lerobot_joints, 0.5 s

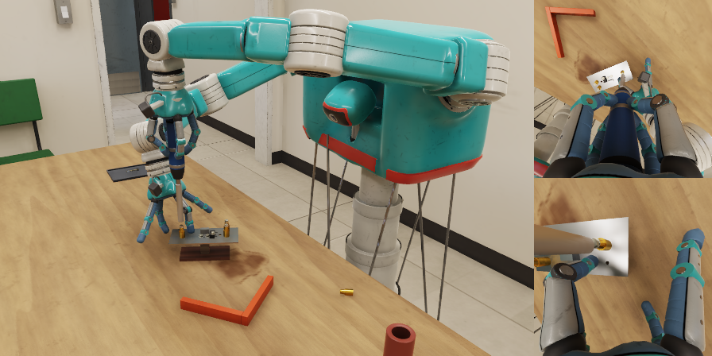R joints 63 27 -60 68 84 -76 117, 511 -72 797, -11 33 -94, 31 -88 -35, 87, tips 0 -51 123, 92 0 112, 0 49 123, -96 0 109. L joints 105 16 -85 55 -72 87 59, 519 -18 999, -2 0 -100, 100 0 -2, 22, tips 0 15 120, 18 0 121, 0 -20 122, -17 0 122. Torso joints 422. Base. Camera 771 864 1315, -43 -82 -38, -89 46 1
{"right_j1.pos": 63.0, "right_j2.pos": 26.8, "right_j3.pos": -60.0, "right_j4.pos": 68.4, "right_j5.pos": 83.5, "right_j6.pos": -76.4, "right_j7.pos": 117.4, "right_grip.pos": 69, "right_thumb_x.pos": 0.0, "right_thumb_y.pos": -51.0, "right_thumb_z.pos": 123.1, "right_index_x.pos": 92.2, "right_index_y.pos": 0.0, "right_index_z.pos": 112.1, "right_middle_x.pos": 0.0, "right_middle_y.pos": 49.4, "right_middle_z.pos": 123.2, "right_ring_x.pos": -96.1, "right_ring_y.pos": 0.0, "right_ring_z.pos": 108.6, "left_j1.pos": 104.8, "left_j2.pos": 15.6, "left_j3.pos": -84.9, "left_j4.pos": 54.7, "left_j5.pos": -72.1, "left_j6.pos": 87.0, "left_j7.pos": 58.7, "left_grip.pos": 18, "left_thumb_x.pos": 0.0, "left_thumb_y.pos": 15.3, "left_thumb_z.pos": 119.9, "left_index_x.pos": 18.4, "left_index_y.pos": 0.0, "left_index_z.pos": 121.3, "left_middle_x.pos": 0.0, "left_middle_y.pos": -20.2, "left_middle_z.pos": 121.7, "left_ring_x.pos": -17.2, "left_ring_y.pos": 0.0, "left_ring_z.pos": 121.9, "t1.pos": 422.4, "forward.pos": 0.0, "left.pos": 0.0, "turn_left.pos": 0.0}

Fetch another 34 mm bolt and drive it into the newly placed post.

{"right_j1.pos": 63.0, "right_j2.pos": 26.7, "right_j3.pos": -60.3, "right_j4.pos": 68.3, "right_j5.pos": 83.3, "right_j6.pos": -76.5, "right_j7.pos": 117.5, "right_grip.pos": 67, "right_thumb_x.pos": 0.0, "right_thumb_y.pos": -48.1, "right_thumb_z.pos": 123.1, "right_index_x.pos": 96.1, "right_index_y.pos": 0.0, "right_index_z.pos": 108.1, "right_middle_x.pos": 0.0, "right_middle_y.pos": 49.2, "right_middle_z.pos": 123.5, "right_ring_x.pos": -96.1, "right_ring_y.pos": 0.0, "right_ring_z.pos": 108.7, "left_j1.pos": 105.6, "left_j2.pos": 15.6, "left_j3.pos": -84.5, "left_j4.pos": 54.0, "left_j5.pos": -71.6, "left_j6.pos": 87.9, "left_j7.pos": 58.3, "left_grip.pos": 6, "left_thumb_x.pos": 0.0, "left_thumb_y.pos": -8.9, "left_thumb_z.pos": 102.6, "left_index_x.pos": -19.7, "left_index_y.pos": 0.0, "left_index_z.pos": 90.1, "left_middle_x.pos": 0.0, "left_middle_y.pos": 18.7, "left_middle_z.pos": 89.7, "left_ring_x.pos": 21.7, "left_ring_y.pos": 0.0, "left_ring_z.pos": 87.9, "t1.pos": 422.3, "forward.pos": 0.0, "left.pos": 0.0, "turn_left.pos": 0.0}
